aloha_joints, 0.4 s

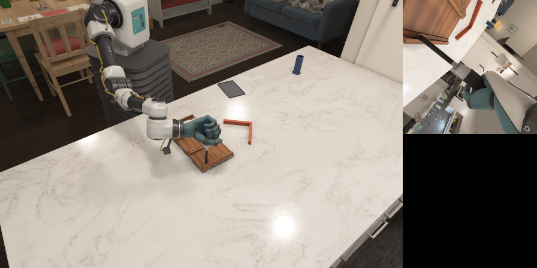R joints 49 28 61 90 -55 -156, 752 -343 186, 100 0 -6, 0 99 -10, 0, tips 35 62 104, 20 36 70, 6 35 70, -9 31 65, -23 35 55. Torso joints 276. Base. Camera 1077 -949 832, -42 62 -67, 83 55 -1
[0.861, 0.486, 1.072, 1.563, -0.965, -2.727, 0.00, 0.035, 0.062, 0.104, 0.020, 0.036, 0.070, 0.006, 0.035, 0.070, -0.009, 0.031, 0.065, -0.023, 0.035, 0.055, 0.276, 0.000, 0.000, 0.000]

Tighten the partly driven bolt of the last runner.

[0.863, 0.484, 1.054, 1.574, -0.964, -2.748, 0.00, 0.034, 0.064, 0.102, 0.022, 0.046, 0.055, 0.005, 0.044, 0.058, -0.011, 0.042, 0.055, -0.021, 0.042, 0.051, 0.276, 0.000, 0.000, 0.000]
